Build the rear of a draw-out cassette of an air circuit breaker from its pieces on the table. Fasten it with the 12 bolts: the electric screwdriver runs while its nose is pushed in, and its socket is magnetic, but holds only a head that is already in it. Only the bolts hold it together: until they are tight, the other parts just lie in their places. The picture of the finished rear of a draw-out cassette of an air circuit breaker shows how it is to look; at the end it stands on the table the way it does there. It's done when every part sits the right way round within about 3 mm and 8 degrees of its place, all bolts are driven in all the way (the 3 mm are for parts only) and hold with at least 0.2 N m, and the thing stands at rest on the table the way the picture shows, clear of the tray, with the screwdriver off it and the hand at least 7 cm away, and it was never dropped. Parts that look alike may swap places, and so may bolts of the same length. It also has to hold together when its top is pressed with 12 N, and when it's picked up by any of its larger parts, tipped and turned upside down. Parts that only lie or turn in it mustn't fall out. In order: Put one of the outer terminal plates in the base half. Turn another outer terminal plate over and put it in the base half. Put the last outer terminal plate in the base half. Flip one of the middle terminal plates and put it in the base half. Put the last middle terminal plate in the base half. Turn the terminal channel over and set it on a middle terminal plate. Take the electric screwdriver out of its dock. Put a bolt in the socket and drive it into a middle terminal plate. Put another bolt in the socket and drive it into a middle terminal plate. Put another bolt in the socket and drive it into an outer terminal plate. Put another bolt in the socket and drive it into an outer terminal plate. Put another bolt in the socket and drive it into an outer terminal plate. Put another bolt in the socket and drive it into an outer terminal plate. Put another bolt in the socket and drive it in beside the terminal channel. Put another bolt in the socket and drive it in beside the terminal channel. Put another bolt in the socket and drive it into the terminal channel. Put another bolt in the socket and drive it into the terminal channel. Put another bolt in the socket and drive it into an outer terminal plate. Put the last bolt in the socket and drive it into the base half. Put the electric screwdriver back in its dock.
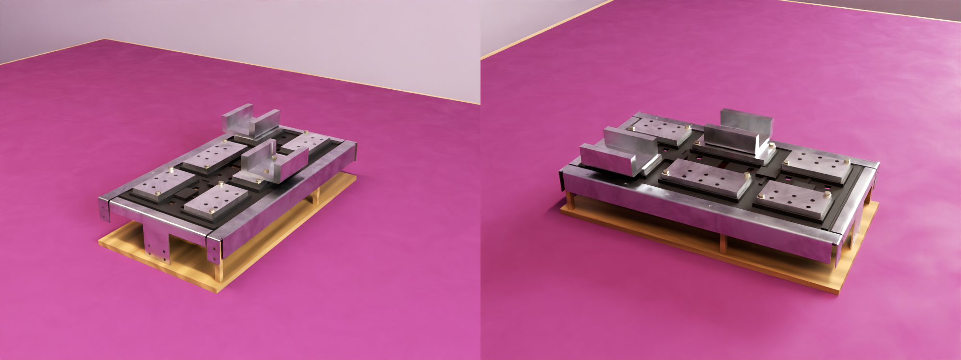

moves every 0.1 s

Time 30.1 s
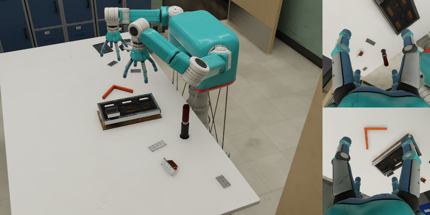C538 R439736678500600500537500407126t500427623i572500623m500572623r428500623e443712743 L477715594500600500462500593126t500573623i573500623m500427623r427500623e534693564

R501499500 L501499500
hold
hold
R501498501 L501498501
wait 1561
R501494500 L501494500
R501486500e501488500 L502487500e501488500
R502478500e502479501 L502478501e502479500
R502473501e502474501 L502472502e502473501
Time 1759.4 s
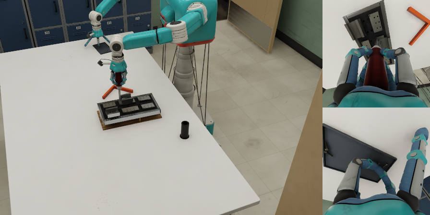C538 R390804827500600500480500598000t500496612i592500613m500504612r410500614e438718871 L447754635498600500427499569026t500521622i519500622m500481622r481500622e519689645

Li461499468m503539468r537498471
Rm500494496 Li461499468m503539468r537498471
Ri499500500m500493495 Li461499468m503539468r537498471
Rt500505496 Li461499468m503539468r537498471
Ri498500501m500492494r499500499 Li461499468m503539468r537498471
Rt500504497m500495496 Li461499468m503539468r537498471
Ri501500500r498500498 Li461499468m503539468r537498471
Li461499468m503539468r537498471
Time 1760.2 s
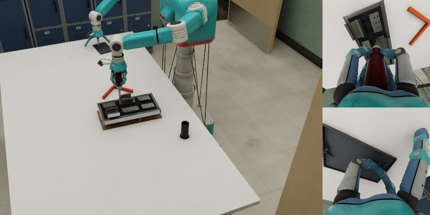C538 R390804827500600500480500598000t500496612i592500612m500504612r409500613e438718871 L447754635498600500427499569026t500521622i519500622m500481622r481500622e519689645

Rm500494496 Li461499468m503539468r537498471
Rm500493495 Li461499468m503539468r537498471
Rt500505496r497500498 Li461499468m503539468r537498471
Li461499468m503539468r537498471
Rt500504497i501500499m500495496 Li461499468m503539468r537498471
Li461499468m503539468r537498471
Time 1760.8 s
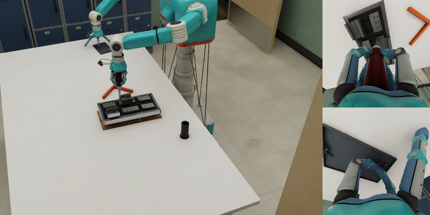C538 R390804827500600500480500598000t500496612i592500612m500504612r407500612e438718871 L447754635498600500427499569026t500521622i519500622m500481622r481500622e519689645

Rr499500499 Li461499468m503539468r537498471
Rm500494496 Li461499468m503539468r537498471
Ri499500501m500493495 Li461499468m503539468r537498471
Rt500505496r502500501 Li461499468m503539468r537498471
Ri498500502r502500502 Li461499468m503539468r537498471
Rt500504497i500500499m500495496 Lt501471482i461499468m503539468r537498471
Ri502500498 Li461499468m503539468r537498471
Rr499500499 Li461499469m503539468r537498471
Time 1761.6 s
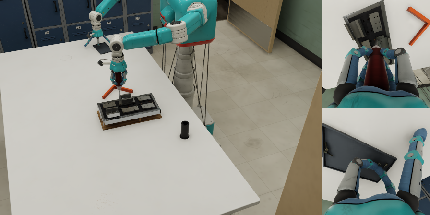C538 R390804827500600500480500598000t500496612i591500613m500504612r408500612e438718871 L447754635498600500427499569026t500521622i519500622m500481622r481500622e519689645

Rm500494496r498500498 Li461499468m502539468r537498471
Rm500493495 Li461499468m502539468r537498471
Rt500505496i503500498r498500498 Li461499468m502539468r537498471
Rr498500498 Li461499468m502539468r537498471
R501497500t500503497m500495496 Li461499468m502539468r537498471
R501494501 Li461499468m502539468r537498471
R501491501t500504497 Li461499468m502539468r537498471
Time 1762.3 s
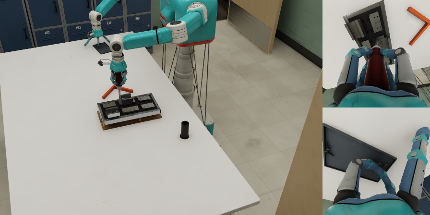C538 R390803827500600500480500598000t500496612i593500611m500504612r410500614e438718871 L447754635498600500427499569026t500521622i519500622m500481622r481500622e519689645

R501491501m500493495 Li461499468m502539468r537498471
R501492500t500505496i498500501r498500498 Li461499468m502539468r537498471
R500494500i497500503r499500499 Li461499469m502539468r537498471
Rt500504497i497500503m500495496 Li461499469m502539468r537498471
Ri496500503 Li461499469m502539468r537498471
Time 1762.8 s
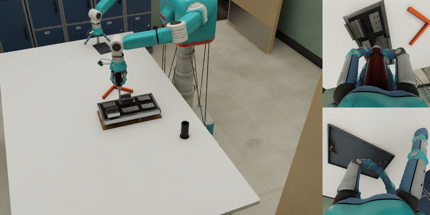C538 R389800827500600499480500598000t500496612i591500613m500504612r412500616e438716872 L447754635498600500427499569026t500521622i519500622m500481622r481500622e519689645

Ri498500501 Li461499469m502539468r537498471
Ri500500499 Li461499469m502539468r537498471
Li461499469m502539468r537498471
Rt500503498 Li461499469m502539468r537498471
Rm500495497 Li461499469m502539468r537498471
Ri505500496 Li461499469m502539468r537498471
Rr496500497 Li461499469m502539468r537498471
Rm500496497 Li461499469m502539468r537498471
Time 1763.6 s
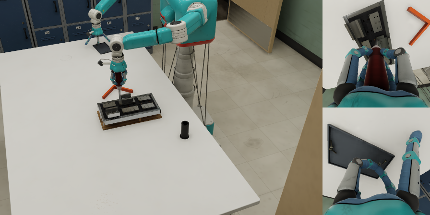C538 R389800827500600499480500598000t500496612i587500616m500504612r413500616e438716872 L447754635498600500427499569026t500521622i519500622m500481622r481500622e519689645

R502498500i506500496r495500496 L500496501i461499469m502539468r537498471
R504496498499499500500 L500493501i461499469m502539468r537498471
R506492494497496501500i505500496 L501489503i461499469m502539468r537498471
R509488490495494501500r497500497 L502484506501501500500i461499469m502539468r537498471
R514484486494492501500i501500499 L503482513503503501500i461499469m502539468r537499471
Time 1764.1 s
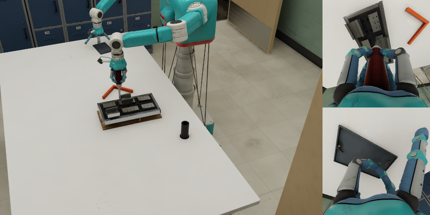C538 R392798824499600495475504597000t500496612i592500612m500504612r410500614e438715874 L447751637498600500428498569026t500521622i519500622m500481622r481500622e520688645

R518481482492490501500 L503484523506505501500i461499469m502539468r537499471
R519479478490489501500i499500500 L503488532509507501500i461499469m502539468r537499471
R519480478490489501500i499500501 L504493541512508501500i461499469m502539468r537499471
R519482478490489502500 L504497546513509502500i461499469m502539468r537499471
R519483478490488503500 L504498548514510503500i461499469m502539468r537499471e503501498
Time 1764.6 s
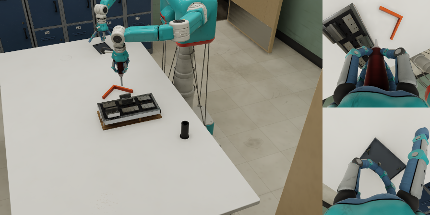C538 R401788812499598478456519588000t500496612i592500612m500504612r411500614e440711880 L448746656497598518438484577026t500521622i519500622m500481622r481500622e522687644

R519485478490488503500i500500499e504501507 L504498548514510503500i461499469m502539468r537499471
R520486477490489503500i502500499 L505499548513510504500i461499469m502539468r537499471
R521489478490489504500i501500499 L505500549513510504500i461499469m502539468r537499471
R520487478490489505500i500500501 L504497548514509505500i461499469m502539468r537499471
R520488478490489505500 L504498547514509505500i461499469m502539468r537499471
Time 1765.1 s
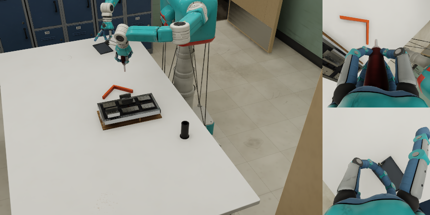C538 R412781799498592461436529571000t500496612i593500612m500504612r411500614e442712883 L450747682496590543455460580026t500521622i519500622m500481622r481500622e523690643

R520489477490489505500i499500501 L505498547514509505500i461499469m502539468r537499471e497508500
R519491476490489505500i501500499 L505498546513508506500i461499469m502539468r537499471
R520492476490490506500 L504498547513508507500i461499469m502539468r537499471
R521494478490490506500 L504499547513508507500i461499469m502539468r537499471
R519493479490490507500 L503498544512507506500i461499469m502539468r537499471
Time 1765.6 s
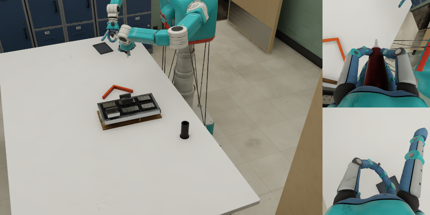C538 R422777785498583444421533551000t500496612i591500613m500504612r411500614e442715883 L452747709495576565473437572026t500521622i519500622m500481622r481500622e520697644

R520494479490490507500 L504499538510505505500i461499469m502539468r537499471e491511503
R520495477490491507500 L503501529507503504500i461499469m502539468r537499471
R520496476490491508500 L502501519504502503500i461499469m502539468r537499471
R520494476490491509500 L501500511i461499469m502539468r537499471
R520496477491492508500e501512491 L502502505i461499469m502539468r537499471
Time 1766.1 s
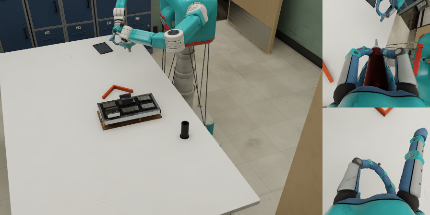C538 R432775772498571429409528530000t500496612i591500613m500504612r411500614e443722881 L453748723495568573482427566026t500521622i519500622m500481622r481500622e516701645

R519497477490492509500 Li461499469m502539468r537499471
R519499478490492509500 Li461499469m502539468r537499471
R520498478490493509500 Li461499469m502539468r537499471
R520497477490493510500 Li461499469m502539468r537499471
R520498478490493510500 Li461499469m502539468r537499471
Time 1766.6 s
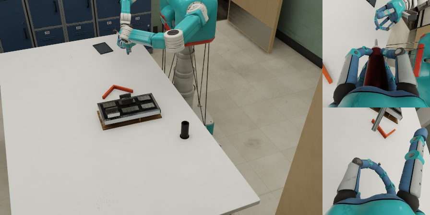C538 R443774759498556417402515512000t500496612i591500613m500504612r411500614e445733875 L453749724495568573481427566026t500521622i519500622m500481622r481500622e516701645

R519498480491494510500 Li461499469m502539468r537499471
R517498482492495509500 Li461499469m502539468r537499471
R514498485493496507500 Li461499469m502539468r537499471
R509498490495498505500 Li461499469m502539468r537499470
R506498495497499503500 Li461499469m502539468r537499470
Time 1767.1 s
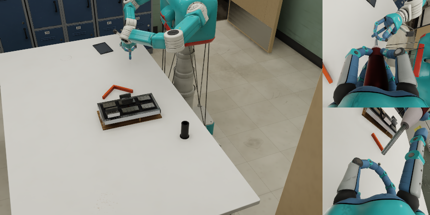C538 R450774750498544410400501502000t500496612i591500613m500504612r411500614e449743870 L453749723495568573481427566026t500521622i519500622m500481622r481500622e516701645

Li461499469m502539468r537499471
Li461499469m502539468r537499471
R501498500 Li461499469m502539468r537499471
Li461499469m502539468r537499471
Li461499469m502539468r537499471
Li461499469m502539468r537499471
Li461499469m502539467r537499470
Li461499469m502539467r537499470
Li461499469m502539468r537499471
Li461499469m502539468r537499471
Li461499469m502539468r537499471
Li461499469m502539467r537499470
Li461499469m502539467r537499470
Li461499469m502539467r537499470
Li461499469m502539468r537499471
Li461499469m502539468r537499471
Li461499469m502539467r537499470
Li461499469m502539467r537499470
Li461499469m502539467r537499470
Lt501471481i461499469m502539467r537499470
Li461499469m502539467r537499470
Li461499469m502539467r537499470
Li461499469m502539467r537499470
Li461499469m502539467r537499470
Li461499469m502539467r537499470
Li461499469m502539467r537499470
Li461499469m502539467r537499470
Li461499469m502539467r537499470
Li461499469m502539467r537499470
Li461499469m502539467r537499470
Li461499469m503539467r537499470
Li461499469m503539467r537499470
Li461499469m503539467r537499470
Li461499469m503539467r537499470
Li461499469m503539467r537499470
Li461499469m503539467r537499470
Li461499469m503539467r537499470
Li461499469m503539467r537499470
Li461499469m503539467r537499470
Li461499469m503539467r537499470
Li461499469m503539467r537499470
Li461499469m503539467r537499470
Li461499469m503539467r537499470
Li461499469m503539467r537499470
Li461499469m503539467r537499470
Li461499469m503539467r537499470
Li461499469m503539467r537499470
Li461499469m503539467r537499470
Li461499469m503539467r537499470
Li461499469m503539467r537499470
Li461499469m503539467r537499470
Li461499469m503539467r537499470
Li461499469m503539467r537499470
Li461499469m503539467r537499470
Li461499469m503539467r537499470
Li461499469m503539467r537499470
Li461499469m503539467r537499470
Li461499469m503539467r537499470
Li461499469m503539467r537499470
Li461499469m503539467r537499470
Li461499469m503539467r537499470
Li461499469m503539467r537499470
Li461499469m503539467r537499470
Li461499469m503539467r537499470
Li461499469m503539467r537499470
Li461499469m503539467r537499470
Li461499469m503539467r537499470
Li461499469m503539467r537499470
Li461499469m503539467r537499470
Li461499469m503539467r537499470
Li461499469m503539467r537499470
Li461499469m503539467r537499470
Li461499469m503539467r537499470
Li461499469m503539467r537499470
Li461499469m503539467r537499470
Li461499469m503539467r537499470
Li461499469m503539467r537499470
Li461499469m503539467r537499470
Li461499469m503539467r537499470
Li461499469m503539467r537499470
Li461499469m503539467r537499470
Li461499469m503539467r537499470
Li461499469m503539467r537499470
Li461499469m503539467r537499470
Li461499469m503539467r537499470
Li461499469m503539467r537499470
R501498499t500502498m500497498 Li461499469m503539467r537499470
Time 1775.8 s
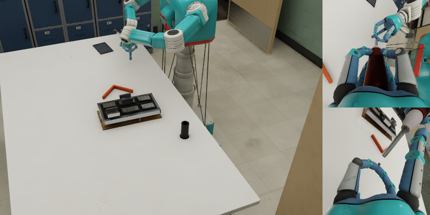C538 R451774749498543410400500502000t500496612i592500613m500504612r409500613e450744870 L453749723495568573481427566026t500521622i519500622m500481622r481500622e516701645

R502497497500499499500i502500498r497500497 Li461499469m503539467r537499470
R502495496 Li461499469m503539467r537499470
R502495496501499499500i503500498 Li461499469m503539467r537499470
R502495496501499499500m500498498r496500497 Li461499469m503539467r537499470
R502495496 Li461499469m503539467r537499470
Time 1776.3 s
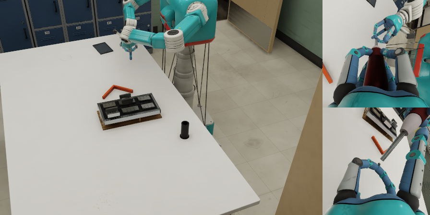C538 R451773747500544410400502500000t500496612i593500612m500504612r409500613e448743867 L453749723495568573481427566026t500521622i519500622m500481622r481500622e516701645

R502495497500499499500t500502499 Li461499469m503539467r537499470
R501495499 Li461499469m503539467r537499470
R500497500 Li461499469m503539467r537499470
R500497499i499500500 Li461499469m503539467r537499470
Li461499469m503539467r537499470
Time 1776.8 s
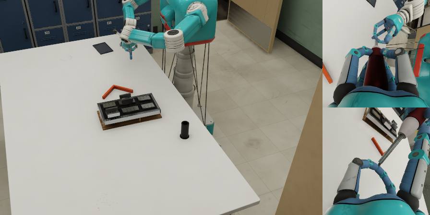C538 R452771746502544410400503500000t500496612i594500611m500504612r406500610e447741866 L453749723495568573481427566026t500521622i519500622m500481622r481500622e516701645

R501498499 Li461499469m503539467r537499470
R501499499i501500500 Li461499469m503539467r537499470
R501499499501500501500m500497498 Li462499469m503539467r537499470
R501498500502500501500 Li462499469m503539467r537499470
R501498500503500500500 Li462499470m503539467r537499470
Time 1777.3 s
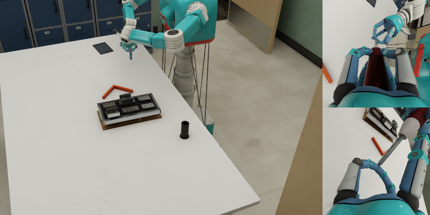C538 R452772746501545411400502500000t500496612i594500610m500504612r406500610e447741865 L453749723495568573481427566026t500521622i519500622m500481622r481500622e516701645

R501498500504500500500 Li461499470m503539467r537499470
R501498500504500501500 Li461499470m503539467r537499470
R501498500504499501500e494490495 Li461499469m503539467r537499470
R501497501505499501500 Li461499469m503539467r537499470
R501498501505500501500 Li461499469m503539467r537499470
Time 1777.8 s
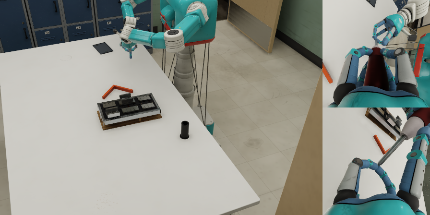C538 R452771746502553415400501499000t500496612i594500611m500504612r406500610e444737863 L453749723495568573481427566026t500521622i519500622m500481622r481500622e516701645

R501498500505500501500 Li461499469m503539467r537499470
R501497500505499501500 Li461499469m503539467r537499470
R501496499 Li461499469m503539467r537499470
R501497500502500500500 Li461499469m503539467r537499470
R501497500502500500500 Li461499469m503539467r537499470
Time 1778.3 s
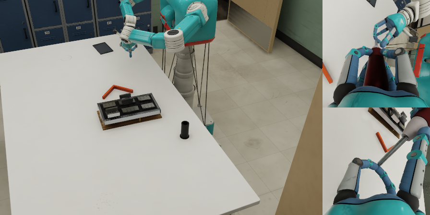C538 R452771746501558419400500499000t500496612i594500611m500504612r406500610e442734861 L453749723495568573481427566026t500521622i519500622m500481622r481500622e516701645

R501497500502500501500 Li461499469m503539467r537499470
Li461499469m503539467r537499470
R500497501 Li461499469m503539467r537499470
Li461499469m503539467r537499470
Li461499469m503539467r537499470
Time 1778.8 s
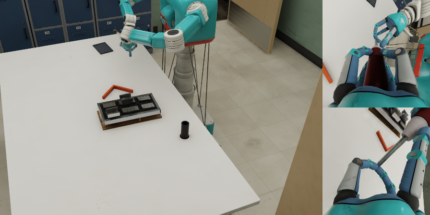C538 R451771746501560420400500499000t500496612i594500611m500504612r406500610e441733860 L453749723495568573481427566026t500521622i519500622m500481622r481500622e516701645

Li461499469m503539467r537499470
R501499499 Li461499469m503539467r537499470
Li461499469m503539467r537499470
Li461499469m503539467r537499470
Li461499469m503539467r537499470
R501497501 Li461499469m503539467r537499470
R501496501 Li461499469m503539467r537499470
R501497501 Lt501471481i461499469m503539467r537499470
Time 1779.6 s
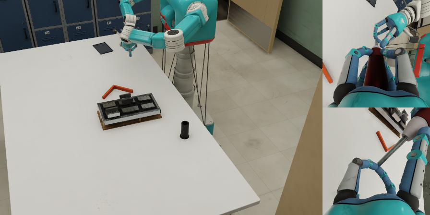C538 R451771746501560420400500499000t500496612i594500611m500504612r406500610e441733860 L453749723495568573481427566026t500521622i519500622m500481622r481500622e516701645

R500498501 Lt501471481i461499469m503539467r537499470
R500499502499500500500 Lt501471481i461499469m503539467r537499470
Lt501471481i461499469m503539467r537499470
R501500503 Lt501471481i461499469m503539467r537499470
R501500503499500500500 L501497500t501471481i461499469m503539467r537499470
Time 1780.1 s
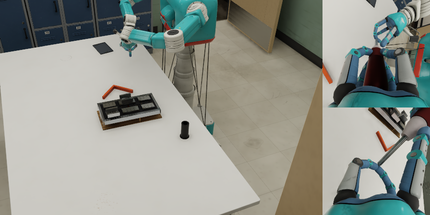C538 R451771746501559419400500499000t500496612i594500611m500504612r406500610e442733861 L453749724495568573481427566026t500521622i520500622m500481622r481500622e516701645

R501501504 Lt501471481i461499469m503539467r537499470
R500501505 Lt501471481i461499469m503539467r537499470
R500502505 Lt501471481i461499469m503539467r537499470
R500503505t500502498 Lt501471481i461499469m503539467r537499470
R501502503 Lt501471481i461499469m503539467r537499470
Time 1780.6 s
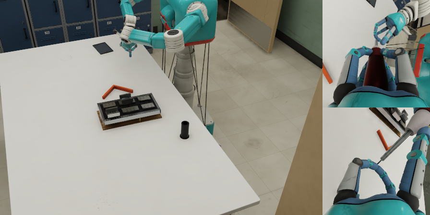C538 R451773749501559419400500499000t500496612i594500611m500504612r406500610e442734864 L453749723495568573481427566026t500521622i519500622m500481622r481500622e516701645

Ri501500499 Lt501471481i461499469m503539467r537499470
Lt501471481i461499469m503539467r537499470
Rr499500499 Lt501471481i461499469m503539467r537499470
Lt501471481i461499469m503539467r537499470
Lt501471481i461499469m503539467r537499470
Lt501471481i461499469m503539467r537499470
Lt501471481i461499469m503539467r537499470
Lt501471481i461499469m503539467r537499470
Lt501471481i461499469m503539467r537499471
Lt501471481i461499469m503539467r537499471
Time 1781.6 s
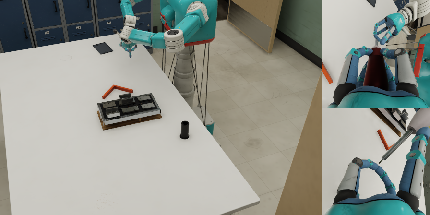C538 R451773749501559419400500499000t500496612i593500611m500504612r406500611e443735864 L453749723495568573481427566026t500521622i519500622m500481622r481500622e516701645

Lt501471481i461499469m503539467r537499470
Lt501471481i461499469m503539467r537499470
Lt501471481i461499469m503539467r537499471
Lt501471481i461499469m503539467r537499471
Lt501471481i461499469m503539467r537499471
Lt501471481i461499469m503539467r537499471
Lt501471481i461499469m503539467r537499471
Lt501471481i461499469m503539467r537499471
Lt501471481i461499469m503539467r537499471
Lt501471481i461499469m503539467r537499471
Lt501471481i461499469m503539467r537499471
Lt501471481i461499469m503539467r537499471
Lt501471481i461499469m503539467r537499471
Lt501471481i461499469m503539467r537499471
Lt501471481i461499469m503539467r537499471
Lt501471481i461499469m503539467r537499471
Lt501471481i461499469m503539467r537499471
Lt501471481i461499469m503539467r537499471
Lt501471481i461499469m503539467r537499471
Lt501471481i461499469m503539467r537499471
Lt501471481i461499469m503539467r537499471
Lt501471481i461499469m503539467r537499471
R501498501t500501499i502500498m500498499r498500498 L501497499t501471481i461499469m503539467r537499471
R501496503t500499499i503500497m500501499 L501496498t501471481i461499469m503539467r537499471
R498495508501501499500t500494499m500506499r497500497 L501494493499499499500t501471481i461499469m503539467r537499471
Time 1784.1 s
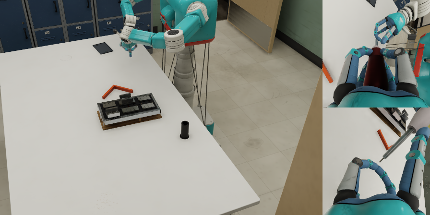C538 R451773750501559419400500499000t500495611i593500611m500504611r407500611e443734864 L453749723495568573481427566026t500521622i519500622m500481622r481500622e516701645

R495495514503502497500t500493499m500507499 L502492486497498498500t501471481i461499469m503539467r537499471
R489496520505504495500t500494500m500507500 L503493477494497497500t501471481i461499469m503539467r537499471
R483498526508506493500t500495500m500505500 L504495468491495495500t501471481i461499469m503539467r537499471
R477500532510508491500e494472519 L505496461488493494500t501471481i461499469m503539467r537499471
R472501535512510490500 L505497456486492493500t501471481i461499469m503539467r537499471
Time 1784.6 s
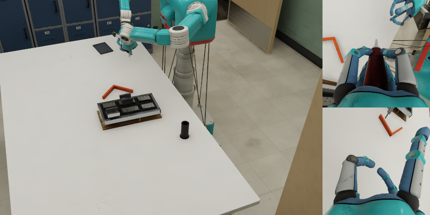C538 R442773764501569428401512511012t500487611i593500611m500512611r407500611e441725873 L455747706495579561469441574026t500521622i519500622m500481622r481500622e522695643

R470502536513511489500 L504499454485491492500t501471481i461499469m503539467r537499471
R470503536513512490500 L504500454485491493500t501471481i461499469m503539467r537499471
R471503535513512491500 L504500455485491494500t501471481i461499469m503539467r537499471
R472503535513513491500 L504500454485490494500t501471481i461499469m503539467r537499471
R472503535513513492500 L504500455485489495500t501471481i461499469m503539467r537499471e507489499
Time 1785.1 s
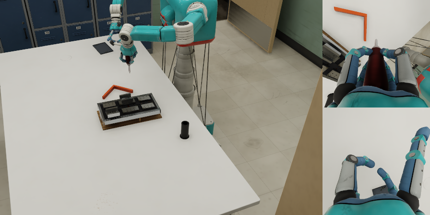C538 R425776784500584446411524538013t500486611i593500611m500513611r407500611e441714881 L456749680497593536449468580026t500521622i519500622m500481622r481500622e527689642

R471503536513514492500 L504500454485489496500t501471481i461499469m503539467r537499471
R471503535513514493500 L503499455485490497500t501471481i461499469m503539467r537499471
R471505534512514494500 L503501455485489497500t501471481i461499469m503539467r537499471
R471507532512514496500 L503501458486490497500t501471481i461499469m503539467r537499471
R472510533512515497500 L504500463487491498500t501471481i461499469m503539467r537499471
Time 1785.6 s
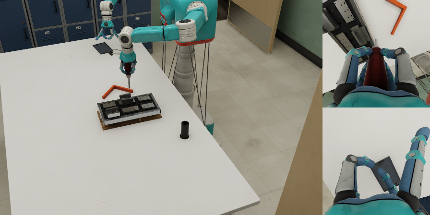C538 R409780803499595467427522565013t500486611i593500611m500513611r407500611e441709883 L458751655499600509432493573026t500521622i519500622m500481622r481500622e529686641

R474512534512515497500 L503498472490493499500t501471481i461499469m503539467r537499471
R473513534512514498500 L502497481493495500500t501471481i461499469m503539467r537499471
R473514534512514498500 L502497490t501471481i461499469m503539467r537499471
R473516533512515498500 L502497496499499500500t501471481i461499469m503539467r537499471
R475515531511514498500 Lt501471481i461499469m503539467r537499471
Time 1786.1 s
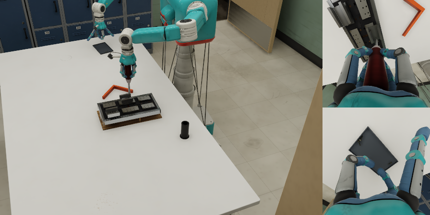C538 R394789822498599489450508586013t500486611i593500611m500513611r407500611e440710880 L458751647499600500428499569026t500521622i519500622m500481622r481500622e530685641

R478513527510512499500 Lt501471481i461499469m503539467r537499471
R483509521508509499500 Lt501471481i461499469m503539467r537499471
R489504514505506499500 Lt501471481i461499469m503539467r537499471
R494501509503503500500 Lt501471481i461499469m503539467r537499471
Lt501471481i461499469m503539467r537499471
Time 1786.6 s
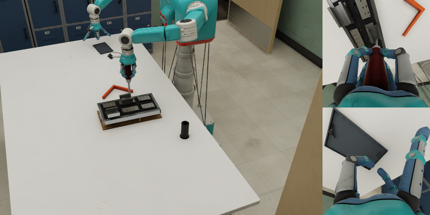C538 R387793831500600500461500592013t500486611i593500611m500513611r407500611e438712875 L458751647499600500428499569026t500521622i519500622m500481622r481500622e530685641

Lt501471481i461499469m503539467r537499471
Lt501471481i461499469m503539467r537499471
Lt501471481i461499469m503539467r537499471
Lt501471481i461499469m503539467r537499471
Lt501471481i461499469m503539467r537499471
Lt501471481i461499469m503539467r537499471
Lt501471481i461499469m503539467r537499471
Lt501471481i461499469m503539467r537499471
Lt501471481i461499469m503539467r537499471
Lt501471481i461499469m503539467r537499471
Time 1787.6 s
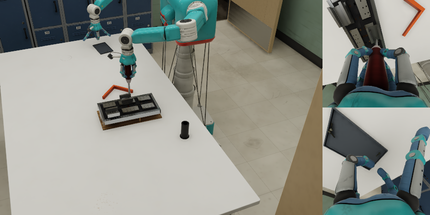C538 R387794831500600500461500592013t500486611i593500611m500513611r407500611e438712875 L458751647499600500428499569026t500521622i519500622m500481622r481500622e530685641

Lt501471481i461499469m503539467r537499471
Lt501471481i461499469m503539467r537499471
Lt501471481i461499469m503539467r537499471
Lt501471481i461499469m503539467r537499471
Lt501471481i461499469m503539467r537499471
Lt501471481i461499469m503539467r537499471
Lt501471481i461499469m503539467r537499471
Lt501471481i461499469m503539467r537499471
Lt501471481i461499469m503539467r537499471
Lt501471481i461499469m503539467r537499471
Lt501471481i461499469m503539467r537499471
Lt501471481i461499469m503539467r537499471
Lt501471481i461499469m503539467r537499471
Lt501471481i461499469m503539467r537499471
Lt501471481i461499469m503539467r537499471
Lt501471481i461499469m503539467r537499471
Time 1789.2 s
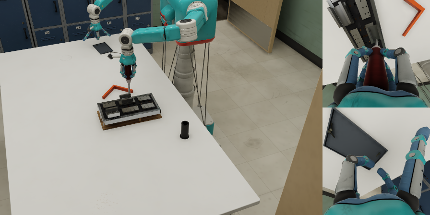C538 R387794831500600500461500592013t500486611i593500611m500513611r407500611e438712875 L458751647499600500428499569026t500521622i519500622m500481622r481500622e530685641

Lt501471481i461499469m503539467r537499471
Lt501471481i461499469m503539467r537499471
Lt501471481i461499469m503539467r537499471
Lt501471481i461499469m503539467r537499471
Lt501471481i461499469m503539467r537499471
Lt501471481i461499469m503539467r537499471
Lt501471481i461499469m503539467r537499471
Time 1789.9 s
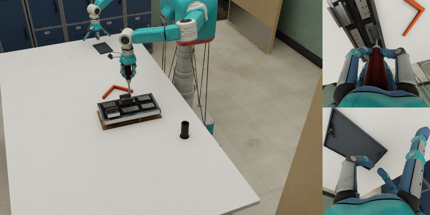C538 R387794831500600500461500592013t500486611i593500611m500513611r407500611e438712875 L458751647499600500428499569026t500521622i519500622m500481622r481500622e530685641

Lt501471481i461499469m503539467r537499471
Lt501471481i461499469m503539467r537499471
Lt501471481i461499469m503539467r537499471
Lt501471481i461499469m503539467r537499471
Lt501471481i461499469m503539467r537499471
Lt501471481i461499469m503539467r536499471
Lt501471481i461499469m503539467r536499471
Lt501471481i461499469m503539467r536499471
Lt501471481i461499469m503539467r536499471
Lt501471481i461499469m503539467r536499471
Lt501471481i461499469m503539467r536499471
Lt501471481i461499469m503539467r536499471
Lt501471481i461499469m503539467r536499471
